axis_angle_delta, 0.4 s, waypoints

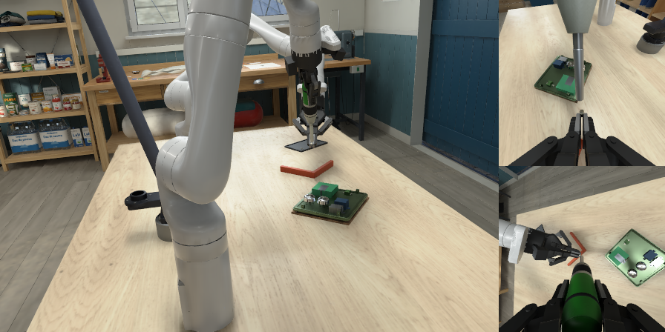R 387 110 1060, 17 44 -88, 4 -90 -44, 37. L 427 227 894, -24 -66 -71, -94 35 -1, 2. Camera 71 -945 1265, 12 93 -34, 99 -16 -7

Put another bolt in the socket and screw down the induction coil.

right position: 0.0 0.0 0.2; rotation: 0.92 -0.37 -0.14 0.2; gripper: 2.8
left position: -0.2 -1.0 0.5; rotation: -0.52 0.67 0.54 1.9; gripper: 0.0
